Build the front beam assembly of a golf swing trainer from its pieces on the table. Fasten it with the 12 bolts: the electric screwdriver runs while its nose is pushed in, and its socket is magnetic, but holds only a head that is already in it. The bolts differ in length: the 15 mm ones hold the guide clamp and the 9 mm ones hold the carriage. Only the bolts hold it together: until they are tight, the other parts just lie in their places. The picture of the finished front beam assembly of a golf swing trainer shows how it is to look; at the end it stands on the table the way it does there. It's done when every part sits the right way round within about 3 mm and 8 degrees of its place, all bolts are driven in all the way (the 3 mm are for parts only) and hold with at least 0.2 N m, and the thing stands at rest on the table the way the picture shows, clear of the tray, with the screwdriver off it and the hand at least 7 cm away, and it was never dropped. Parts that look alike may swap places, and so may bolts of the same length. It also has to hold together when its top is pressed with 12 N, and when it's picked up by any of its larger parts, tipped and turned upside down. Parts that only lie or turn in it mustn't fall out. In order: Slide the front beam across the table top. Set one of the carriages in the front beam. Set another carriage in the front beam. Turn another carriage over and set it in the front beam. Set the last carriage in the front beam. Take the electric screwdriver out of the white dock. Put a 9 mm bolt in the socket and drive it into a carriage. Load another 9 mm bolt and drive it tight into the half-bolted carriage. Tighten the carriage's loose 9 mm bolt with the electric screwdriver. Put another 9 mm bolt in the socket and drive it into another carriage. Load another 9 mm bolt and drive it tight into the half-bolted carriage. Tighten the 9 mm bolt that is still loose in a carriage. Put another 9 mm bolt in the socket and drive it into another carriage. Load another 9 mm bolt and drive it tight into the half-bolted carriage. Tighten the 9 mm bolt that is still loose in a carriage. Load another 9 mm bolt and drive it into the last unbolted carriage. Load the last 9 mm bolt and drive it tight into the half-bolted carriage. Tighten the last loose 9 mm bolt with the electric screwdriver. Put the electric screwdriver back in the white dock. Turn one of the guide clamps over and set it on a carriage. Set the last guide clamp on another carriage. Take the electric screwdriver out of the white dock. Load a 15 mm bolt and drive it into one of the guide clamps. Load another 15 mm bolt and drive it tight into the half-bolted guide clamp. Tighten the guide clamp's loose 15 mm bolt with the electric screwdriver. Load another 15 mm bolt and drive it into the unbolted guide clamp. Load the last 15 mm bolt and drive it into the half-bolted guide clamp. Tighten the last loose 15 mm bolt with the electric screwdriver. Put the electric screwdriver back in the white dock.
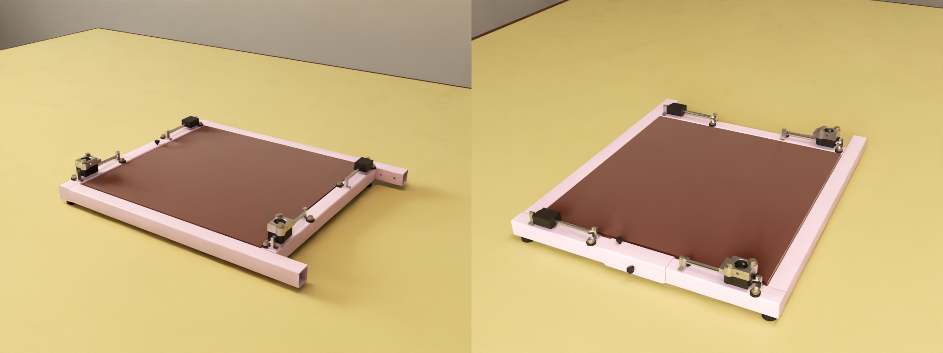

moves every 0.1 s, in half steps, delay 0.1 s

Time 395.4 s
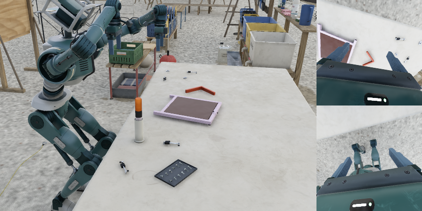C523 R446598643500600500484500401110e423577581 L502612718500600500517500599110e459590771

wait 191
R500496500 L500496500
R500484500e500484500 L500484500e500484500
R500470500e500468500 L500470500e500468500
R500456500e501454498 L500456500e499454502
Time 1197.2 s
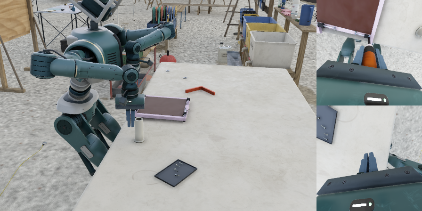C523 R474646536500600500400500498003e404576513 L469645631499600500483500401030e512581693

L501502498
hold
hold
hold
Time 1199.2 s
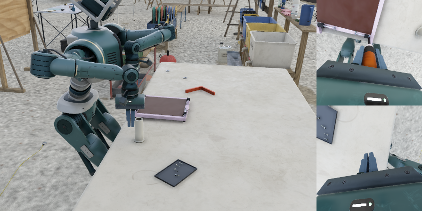C523 R474646536500600500400500498003e404576513 L469645631500600500483500401030e512583692

hold
hold
L500508500
hold
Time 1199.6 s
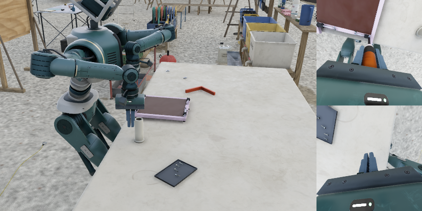C523 R474646536500600500400500498003e404576513 L469646631500600500483500401030e512584692

L500510500
hold
hold
hold
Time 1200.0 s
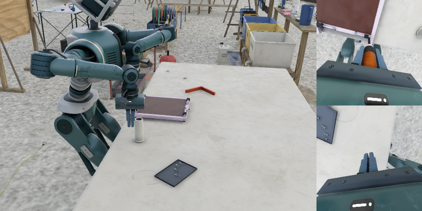C523 R474646536500600500400500498003e404576513 L469646631500600500484500401030e512584692

hold
L500510500
hold
hold
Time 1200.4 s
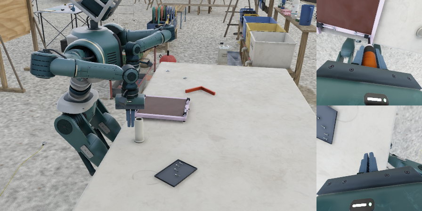C523 R474646536500600500400500498003e404576513 L469646631500600500484500401030e512584692

hold
hold
hold
L500510500
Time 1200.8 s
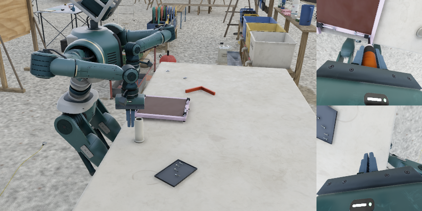C523 R474646536500600500400500498003e404576513 L469647631500600500484500401030e512584692

hold
hold
hold
hold
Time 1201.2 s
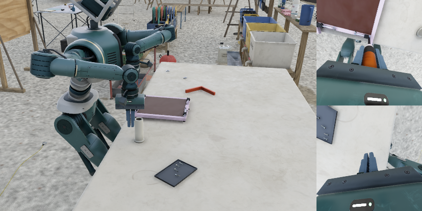C523 R474646536500600500400500498003e404576513 L469647631500600500484500401030e512584692

hold
L500510500
hold
hold
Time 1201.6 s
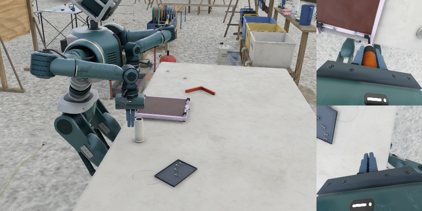C523 R474646536500600500400500498003e404576513 L469647631500600500484500401030e512584692

hold
hold
hold
hold
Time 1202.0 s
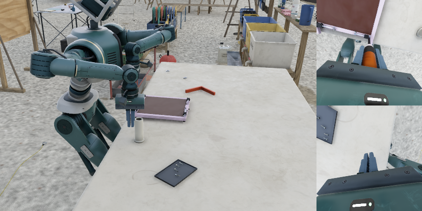C523 R474646536500600500400500498003e404576513 L469647631500600500484500401030e512584692

hold
hold
Le504536502
hold
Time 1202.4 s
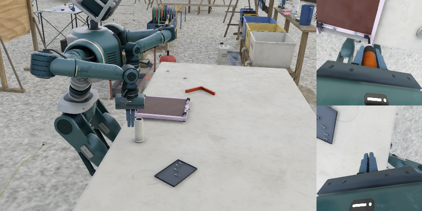C523 R474646536500600500400500498003e404576513 L469647631500600500484500401030e513587692

hold
L500508500500498500500
hold
L502500501500496500500
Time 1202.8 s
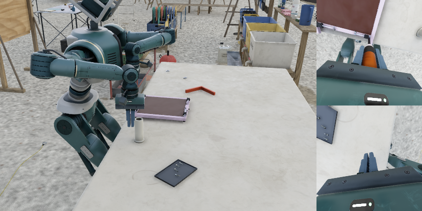C523 R474646536500600500400500498003e404576513 L469647631500600500484500401030e513588692

L502492501499494502500
L503482499500494500500
L501474498500496500500
L502468501
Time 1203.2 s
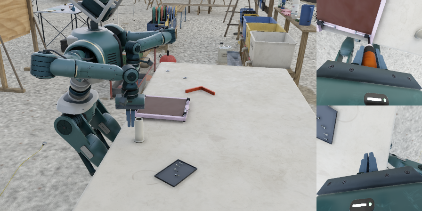C523 R474646536500600500400500498003e404577513 L469643631499600500488500401030e512586692

L504476509
L509486521
L510494535500502500500
L515500549500504500500
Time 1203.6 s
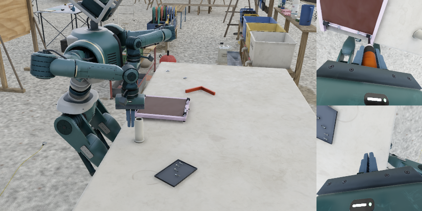C523 R474646536500600500400500498003e404576513 L471640635500600500488500401030e513585698

L519504558500506500500
L517506552502506501500
L513506539
L508508523500502500500
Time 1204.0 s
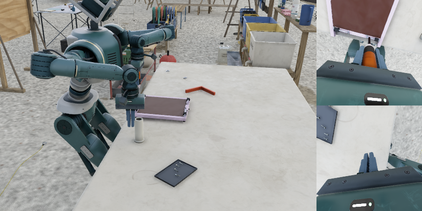C523 R474646536500600500400500498003e404576513 L474641646499600500484500401030e512586711

L504508509
hold
hold
hold
hold
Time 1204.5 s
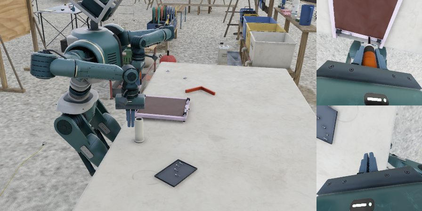C523 R474646536500600500400500498003e404576513 L475643647499600500484500401030e512587712

hold
L500500500
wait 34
L500500500
L502504501
hold
hold
hold
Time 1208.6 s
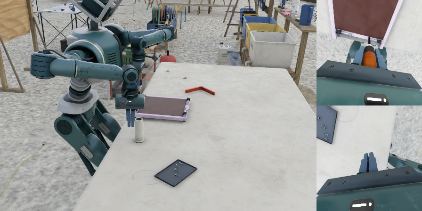C523 R474646536500600500400500498003e404577513 L475643647499600500484500401030e512588713

L500500500
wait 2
L498500499
hold
L500500500
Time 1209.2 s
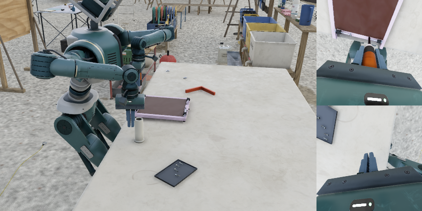C523 R474646536500600500400500498003e404577513 L475644647499600500484500401030e512588713

L501500503
L499500502
L497500501
L496500498
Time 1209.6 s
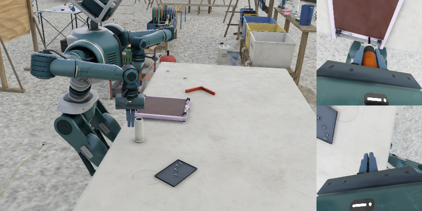C523 R474646536500600500400500498003e404577513 L475644647499600500484500401030e512588713

L499500497
hold
L502500496
L501500498
